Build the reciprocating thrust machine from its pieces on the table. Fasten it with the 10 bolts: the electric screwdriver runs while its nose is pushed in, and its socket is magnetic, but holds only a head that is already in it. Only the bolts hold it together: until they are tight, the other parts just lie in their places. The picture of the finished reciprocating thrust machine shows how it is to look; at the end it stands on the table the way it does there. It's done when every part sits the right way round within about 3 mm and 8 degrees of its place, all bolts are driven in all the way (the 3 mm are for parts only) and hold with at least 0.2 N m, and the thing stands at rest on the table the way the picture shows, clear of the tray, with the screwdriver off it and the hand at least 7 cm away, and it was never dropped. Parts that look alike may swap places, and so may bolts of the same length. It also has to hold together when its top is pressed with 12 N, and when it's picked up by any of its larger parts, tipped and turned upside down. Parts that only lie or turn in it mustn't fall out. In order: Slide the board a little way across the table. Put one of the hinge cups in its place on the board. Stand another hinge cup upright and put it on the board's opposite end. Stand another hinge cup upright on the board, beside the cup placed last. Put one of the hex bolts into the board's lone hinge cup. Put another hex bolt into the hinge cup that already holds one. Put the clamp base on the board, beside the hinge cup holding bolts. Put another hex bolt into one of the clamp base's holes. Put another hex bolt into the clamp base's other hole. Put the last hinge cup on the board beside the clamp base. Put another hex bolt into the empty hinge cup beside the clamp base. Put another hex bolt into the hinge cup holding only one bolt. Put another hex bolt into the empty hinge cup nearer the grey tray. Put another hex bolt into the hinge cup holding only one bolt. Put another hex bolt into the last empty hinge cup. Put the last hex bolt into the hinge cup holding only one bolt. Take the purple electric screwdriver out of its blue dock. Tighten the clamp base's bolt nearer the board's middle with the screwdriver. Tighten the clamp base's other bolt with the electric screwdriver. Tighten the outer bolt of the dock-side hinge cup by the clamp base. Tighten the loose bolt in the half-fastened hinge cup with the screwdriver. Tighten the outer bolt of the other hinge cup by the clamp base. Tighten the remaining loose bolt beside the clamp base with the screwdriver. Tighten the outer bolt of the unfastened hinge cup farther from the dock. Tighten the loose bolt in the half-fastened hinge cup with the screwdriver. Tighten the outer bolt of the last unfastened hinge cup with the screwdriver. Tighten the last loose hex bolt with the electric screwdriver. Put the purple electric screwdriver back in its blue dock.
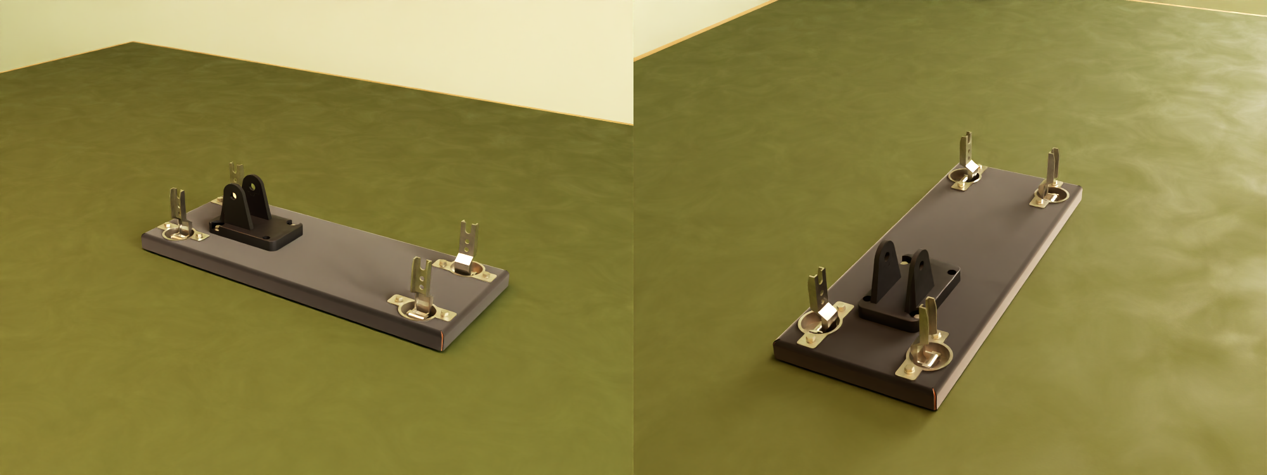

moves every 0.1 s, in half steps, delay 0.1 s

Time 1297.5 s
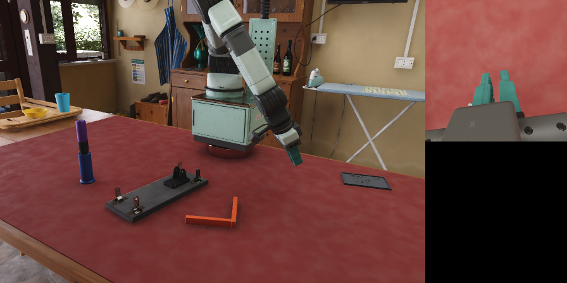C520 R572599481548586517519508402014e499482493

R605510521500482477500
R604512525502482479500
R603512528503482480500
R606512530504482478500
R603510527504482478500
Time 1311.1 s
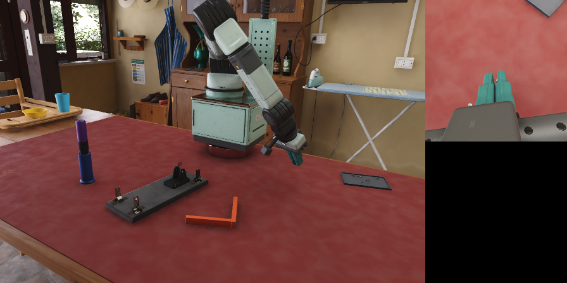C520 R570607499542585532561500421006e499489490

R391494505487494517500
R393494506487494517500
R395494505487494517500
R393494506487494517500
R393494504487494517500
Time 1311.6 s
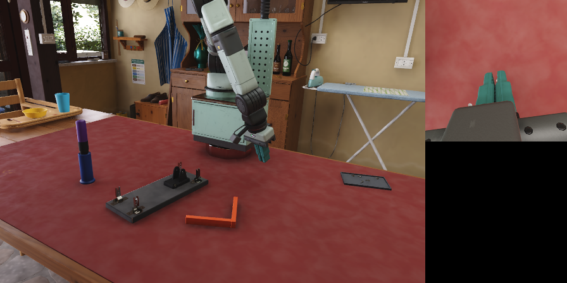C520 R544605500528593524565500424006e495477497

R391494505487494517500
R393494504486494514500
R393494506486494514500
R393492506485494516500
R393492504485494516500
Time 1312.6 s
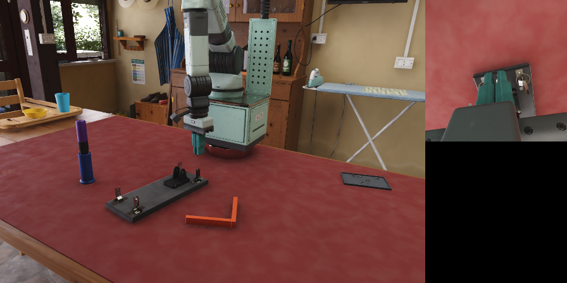C520 R488602503501600501573500432006e489462512

R468532501
R482546502e510548450
R492544499
R498534499
R501522498
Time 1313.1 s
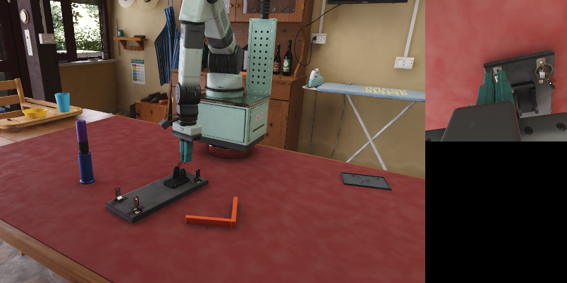C520 R479610503497600497574500433006e492471503

R500514500
R500508500
R500506500
hold
hold
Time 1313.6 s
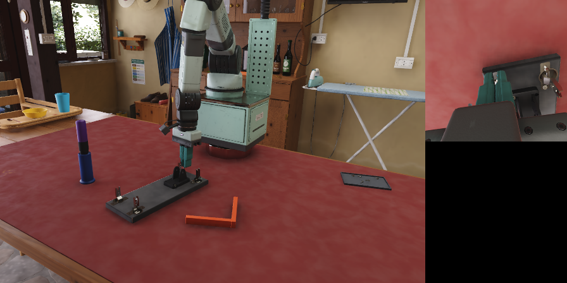C520 R479614503497600497574500433006e493475499

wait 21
R502502501
R502506501
R501508498
R499510497
R500510500
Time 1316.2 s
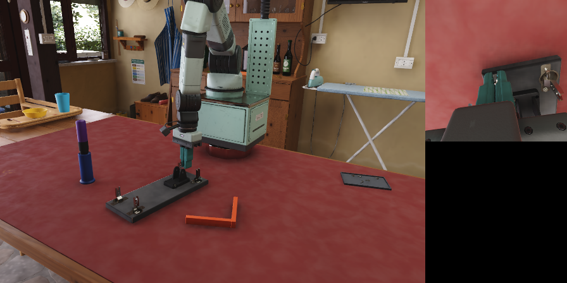C520 R479615503497600497574500433006e493476498

R500506500
R500504500
R500504500
R500504500
R500504500497500503500
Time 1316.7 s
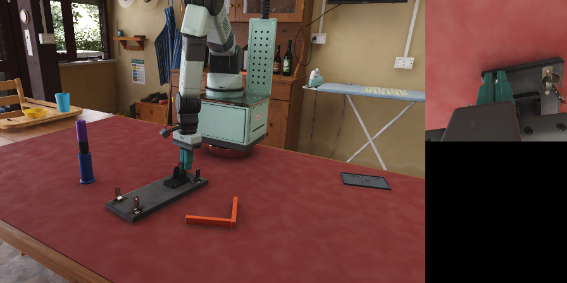C520 R479617503497600497574500433006e494478497

R500504500494500504500
R500502500493500508500
R500502500492502510500
R500502500490500509500
R498502499491500507500
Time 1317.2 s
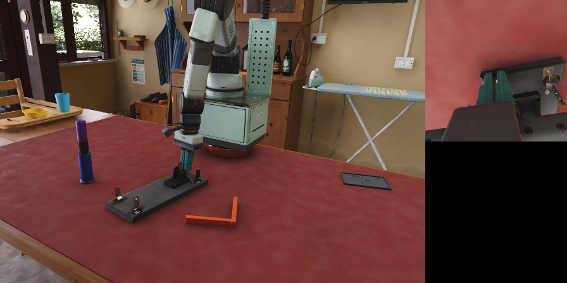C520 R479618503492599492574500433006e502481493

R498502499493500506500
R500504500
R500504500
R500504500
R500506500
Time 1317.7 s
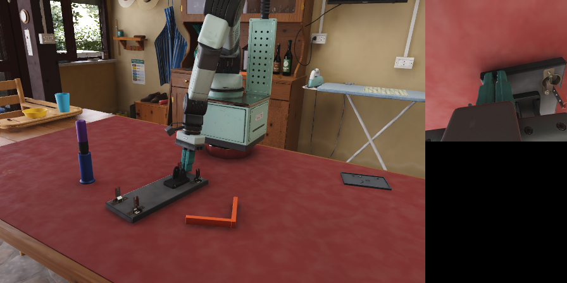C520 R479618503488598487574500433006e508485490

hold
R500500500
hold
hold
hold
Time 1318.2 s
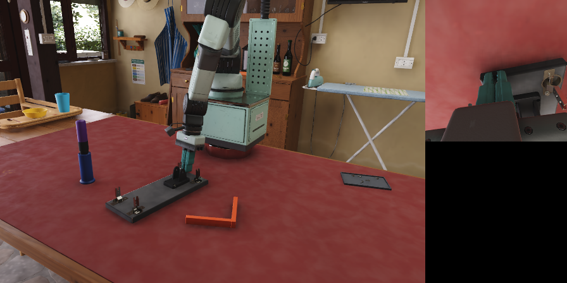C520 R479619503488598487574500433006e508485490

hold
hold
hold
hold
hold
hold
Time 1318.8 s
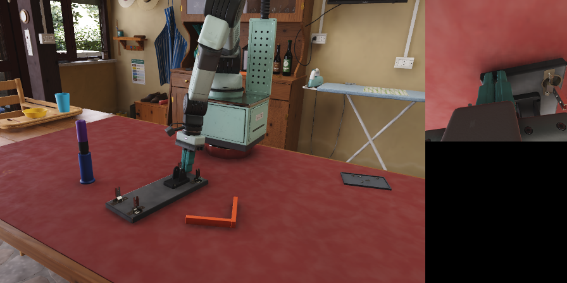C520 R479619503488598487574500433006e508485490

hold
hold
hold
hold
hold
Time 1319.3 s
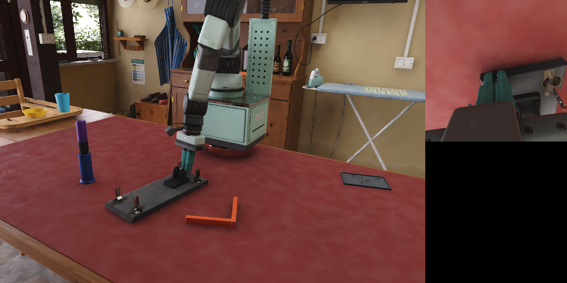C520 R479619503488598487574500433006e508485490

hold
hold
hold
hold
hold
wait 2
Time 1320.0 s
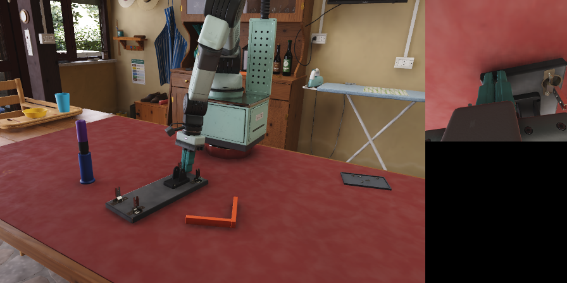C520 R479619503488598487574500433006e508485490

hold
hold
hold
hold
R500500500500500500514
R500500500500500500504
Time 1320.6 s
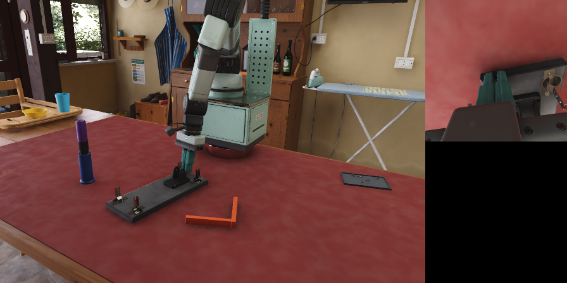C520 R479619503488598487574500433009e508485490

hold
hold
hold
hold
hold
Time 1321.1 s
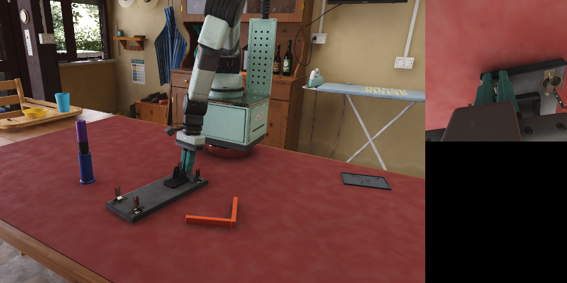C520 R479619503488598487574500433010e508485490

hold
hold
hold
hold
hold
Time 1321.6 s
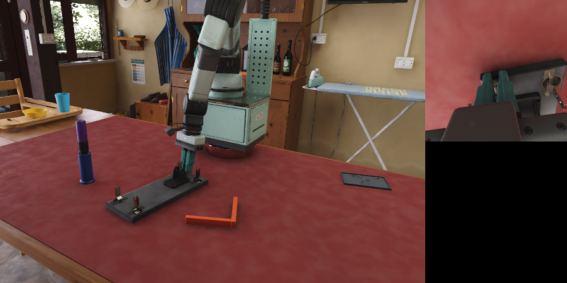C520 R479619503488598487574500433010e508485490

hold
hold
hold
hold
hold
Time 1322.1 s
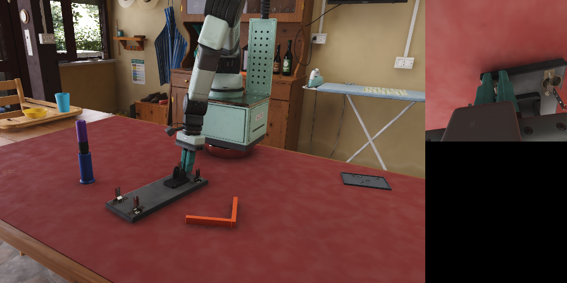C520 R479619503488598487574500433010e508485490

hold
hold
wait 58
R500486500
R500466500
R495442492
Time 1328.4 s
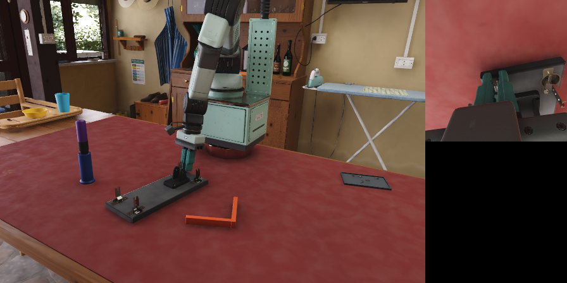C520 R479617503488598487574500433010e508484491

R491424479503500497500
R489416472504500495500
R486414469504500495500
R484414468504500495500
R483420472505500498500
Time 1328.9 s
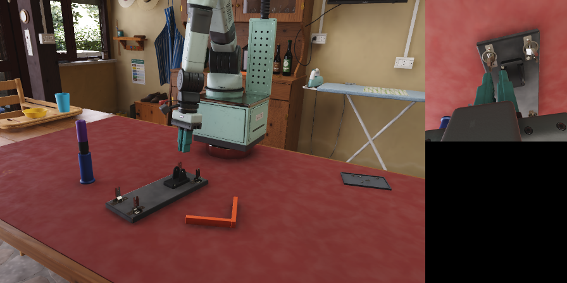C520 R477596497491599490574500433010e498460511

R485434477
R491452484503500499500
R497470492501500496500
R498484495
R499492497
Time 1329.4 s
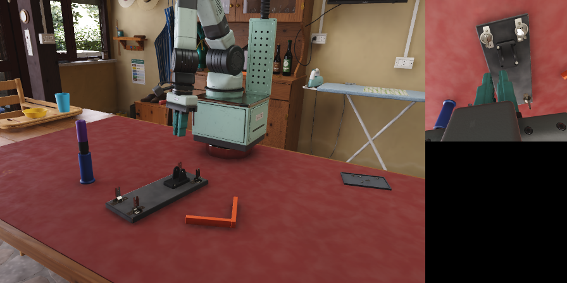C520 R474582493493599492574500433010e484451533

R499494497
hold
hold
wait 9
R500500500500504500500
R500500500500510500500
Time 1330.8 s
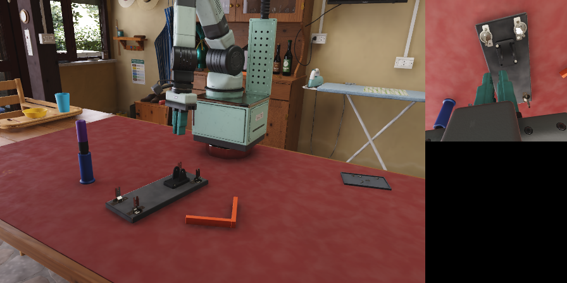C520 R474581492493599492574500433010e483450534

R498500499501516498500
R499500497501520498500
R498500499499526497500
R498500499498532499500
R496498499499536497500
